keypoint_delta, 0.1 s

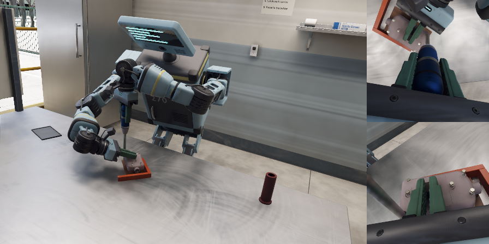R -162 551 1021, 87 37 33, 35 -1 -94, 7. L -205 395 1048, -1 100 0, -66 0 75, 33. Base. Camera 603, 3 35 94, 100 -10 0

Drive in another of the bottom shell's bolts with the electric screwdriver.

R501502500502502494497502507 L500502499522500475479500525 B500500500
